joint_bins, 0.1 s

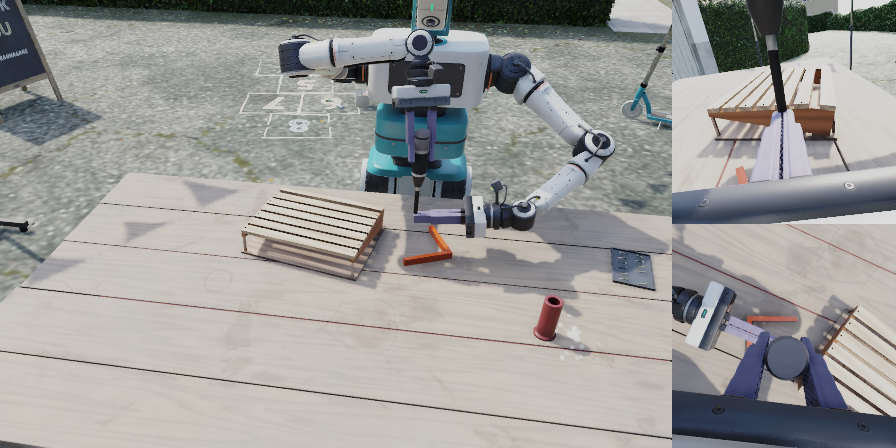R joints 109 18 -81 105 -88 93 -107, 438 3 276, 33 10 -94, 27 -96 -1, 36. L joints 50 48 -78 93 -20 44 -107, 434 11 99, 1 -99 -11, -100 -1 0, 1. Torso joints 298. Base. Camera 1634 -20 875, -82 -13 -56, -15 99 0

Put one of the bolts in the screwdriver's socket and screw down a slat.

128 128 128 128 128 128 128 40 128 128 128 128 128 128 128 32 128 128 128 128
